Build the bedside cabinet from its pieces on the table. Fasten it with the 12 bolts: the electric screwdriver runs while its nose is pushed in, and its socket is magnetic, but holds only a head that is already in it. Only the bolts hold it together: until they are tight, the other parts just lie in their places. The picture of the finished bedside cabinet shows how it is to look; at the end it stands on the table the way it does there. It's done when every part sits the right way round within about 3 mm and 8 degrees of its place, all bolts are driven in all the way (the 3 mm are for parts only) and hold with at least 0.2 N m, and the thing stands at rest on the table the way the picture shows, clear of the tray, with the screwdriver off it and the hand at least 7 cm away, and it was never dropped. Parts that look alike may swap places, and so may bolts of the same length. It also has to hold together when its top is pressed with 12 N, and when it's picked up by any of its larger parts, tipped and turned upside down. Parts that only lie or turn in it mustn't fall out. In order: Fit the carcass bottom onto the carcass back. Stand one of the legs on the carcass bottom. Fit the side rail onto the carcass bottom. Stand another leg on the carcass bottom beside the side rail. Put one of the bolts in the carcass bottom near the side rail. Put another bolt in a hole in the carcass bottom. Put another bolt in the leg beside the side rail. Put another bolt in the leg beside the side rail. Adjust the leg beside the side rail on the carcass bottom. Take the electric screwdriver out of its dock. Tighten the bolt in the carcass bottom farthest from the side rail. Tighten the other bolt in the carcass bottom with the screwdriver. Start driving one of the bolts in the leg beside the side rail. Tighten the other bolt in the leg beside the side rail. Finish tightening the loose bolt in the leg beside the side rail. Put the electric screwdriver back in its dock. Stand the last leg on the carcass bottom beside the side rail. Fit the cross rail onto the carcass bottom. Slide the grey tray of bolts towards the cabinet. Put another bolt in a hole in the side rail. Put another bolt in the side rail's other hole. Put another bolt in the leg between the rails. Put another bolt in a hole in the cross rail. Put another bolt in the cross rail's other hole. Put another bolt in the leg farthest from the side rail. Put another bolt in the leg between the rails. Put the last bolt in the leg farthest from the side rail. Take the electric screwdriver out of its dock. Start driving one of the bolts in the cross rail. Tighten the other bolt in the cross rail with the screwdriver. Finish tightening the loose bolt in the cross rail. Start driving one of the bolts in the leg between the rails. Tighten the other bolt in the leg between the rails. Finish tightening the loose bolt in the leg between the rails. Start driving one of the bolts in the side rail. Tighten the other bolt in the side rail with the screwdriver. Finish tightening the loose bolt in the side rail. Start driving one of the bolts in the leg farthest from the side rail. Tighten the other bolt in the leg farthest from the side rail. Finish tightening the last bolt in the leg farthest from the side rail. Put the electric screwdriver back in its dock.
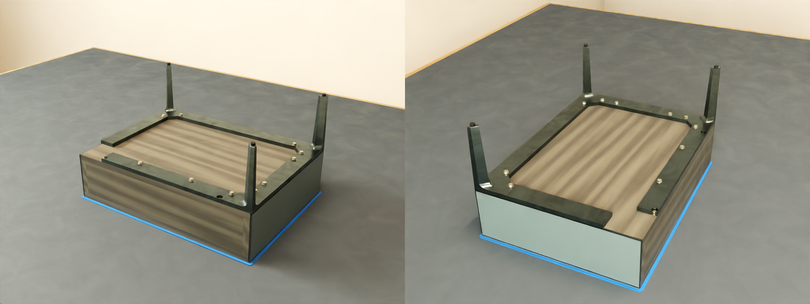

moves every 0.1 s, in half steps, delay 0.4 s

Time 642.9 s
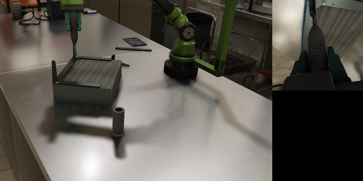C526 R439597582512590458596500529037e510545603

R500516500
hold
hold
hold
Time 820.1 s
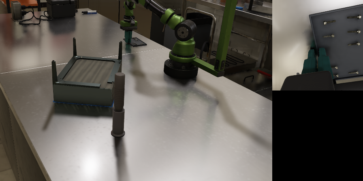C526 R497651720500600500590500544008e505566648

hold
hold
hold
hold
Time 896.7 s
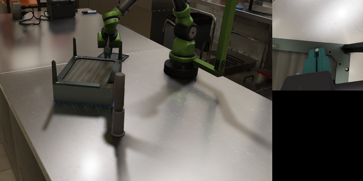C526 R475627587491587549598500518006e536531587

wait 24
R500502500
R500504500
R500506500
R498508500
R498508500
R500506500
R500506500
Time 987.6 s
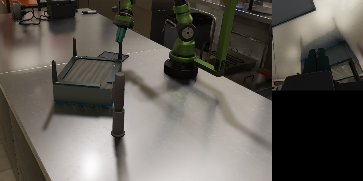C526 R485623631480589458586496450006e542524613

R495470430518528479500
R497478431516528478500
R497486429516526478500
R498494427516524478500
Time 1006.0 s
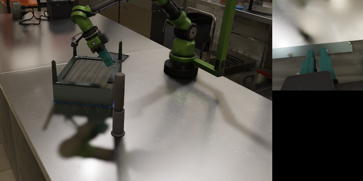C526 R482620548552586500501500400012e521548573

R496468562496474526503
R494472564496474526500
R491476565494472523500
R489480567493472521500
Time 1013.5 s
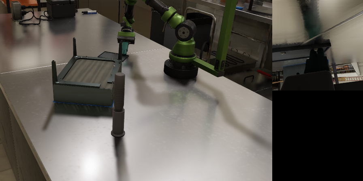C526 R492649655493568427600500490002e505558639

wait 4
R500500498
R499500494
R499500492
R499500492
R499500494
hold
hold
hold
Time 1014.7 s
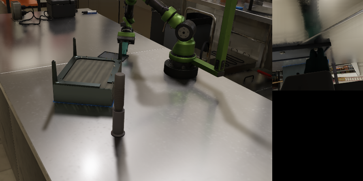C526 R492649654493568427600500490002e505557639

hold
hold
hold
R500502500500500500514
R500502500500500500509
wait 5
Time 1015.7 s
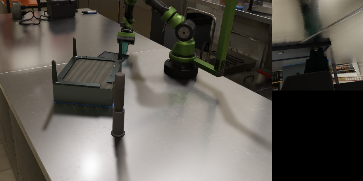C526 R492649653493568427600500490002e505557638

R500500502
R501500504
R501500506
R500500510
R500500512
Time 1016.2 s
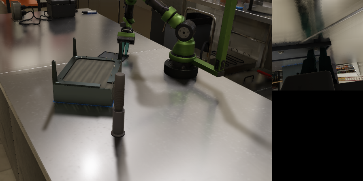C526 R492649653493568427600500490011e505557638

R500500510
R501500506
hold
hold
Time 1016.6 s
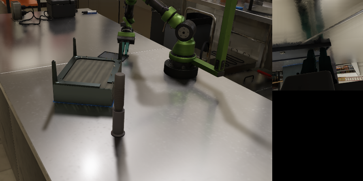C526 R492649654493568427600500490011e505558639

R500502502500500500489
hold
hold
hold
hold
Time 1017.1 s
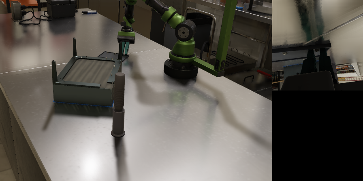C526 R492649656493568427600500490011e505558640

hold
hold
hold
hold
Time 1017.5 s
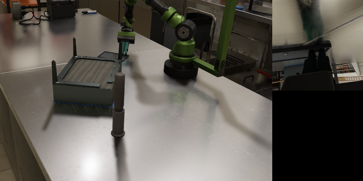C526 R492649656493568427600500490006e505558641

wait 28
R500500498
R500496498
R500490500
R502478500502498500500
R502466500502494502500
R503454496503488507500
R503444492506484511500
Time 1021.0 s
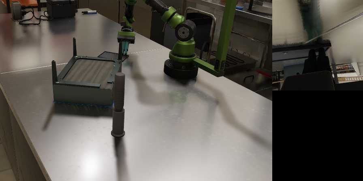C526 R492648656493568427600500490006e506558640

R502434486510480514500
R503430480512474516500
R500434474514472516500
R495438467516472515500
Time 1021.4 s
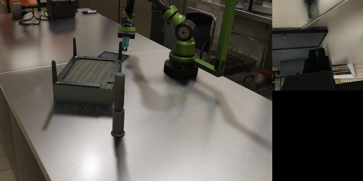C526 R493640655495569428600504496006e509553638

R492444460518472515500
R491450454518474513500
R488458447520476513500
R483466441522476514500
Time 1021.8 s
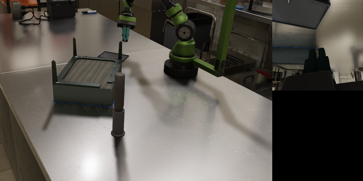C526 R493626651499576435598515516006e517540630

R480470434522476514500
R479474430522476514500
R476480425522478514500
R472484425524478514500
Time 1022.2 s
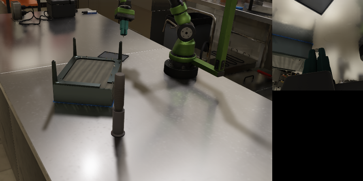C526 R491616640502585447591521537006e530529619

R466488422524478516500
R462490419524478516500
R463494417522480516500
R461496415521480518500
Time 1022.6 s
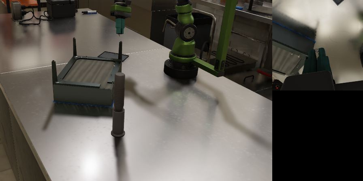C526 R486611625500593463580522555006e545523611

R459500412521478520500
R458502410521478520500
R456508410519478519500
R456512408517478519500
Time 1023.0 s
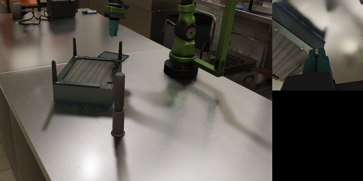C526 R479609607494598479568520571006e552522609

R456512408517476519500
R454512410517476519500e474516445
R453516411515474519500
R453520411513474518500
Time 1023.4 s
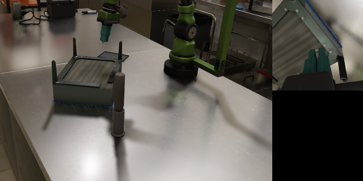C526 R470610588482598492552516584006e551522604

R451524411511474518500
R448526411509472518500
R445528414510470516500
R444530418510468516500
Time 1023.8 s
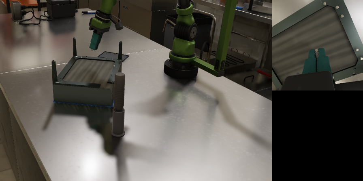C526 R460613568469595500534511594006e545526593

R446530422508468513500
R449528429506468511500
R455526440505470509500
R461524453505474507500
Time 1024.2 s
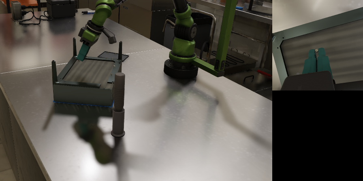C526 R449619549458591499512506599006e538533581

R471516469503482505500
R483510481501490504500
R493504493500496502500
R498502498500498500500
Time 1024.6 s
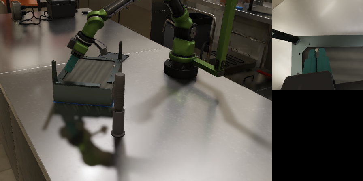C526 R439625534452587493489502599006e529542572

hold
hold
hold
hold
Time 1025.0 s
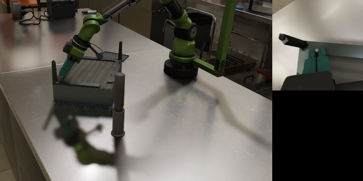C526 R436627530451587491482500598006e526545570

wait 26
R500502500
R500504500
R500508498
R500508498
R500506500
R502506500
R502506500
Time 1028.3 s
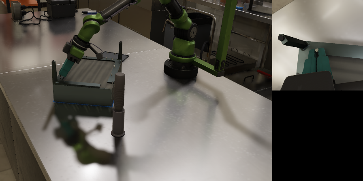C526 R436627530451587491482500598006e525546571

R500504500
R500504500
hold
hold
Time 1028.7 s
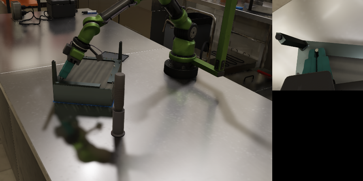C526 R436629530451587491482500598006e525546570

hold
hold
hold
hold
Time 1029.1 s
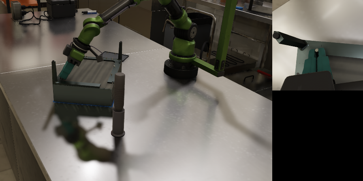C526 R436630530451587491482500598006e525546570

R500500500500500500514
R500500500500500500506
hold
hold
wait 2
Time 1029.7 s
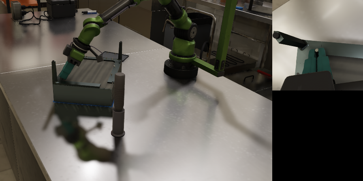C526 R436630530451587491482500598006e525546570

hold
hold
hold
hold
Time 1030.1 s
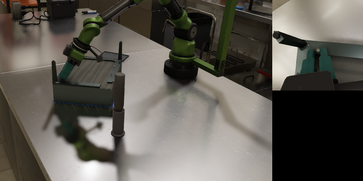C526 R436630530451587491482500598012e525546570

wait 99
R500494502
R501486506
R504474515500504498500
R510468528499510494500
